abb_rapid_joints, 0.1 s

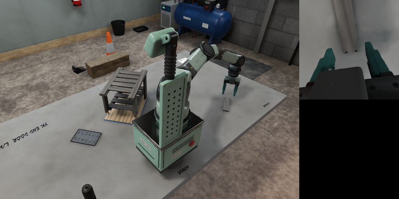R joints 63 84 -50 51 47 75 137, 68 -623 820, -13 21 -97, 84 54 0, 60. Camera -491 473 1644, 63 -48 -61, -62 -79 -2
MoveAbsJ [63.0,83.8,-50.0,50.8,46.7,74.9,136.7], vmax, fine, tool0;
g_MoveTo 60.1;

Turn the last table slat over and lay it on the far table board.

MoveAbsJ [62.9,84.8,-50.4,50.3,45.8,76.1,137.4], vmax, fine, tool0;
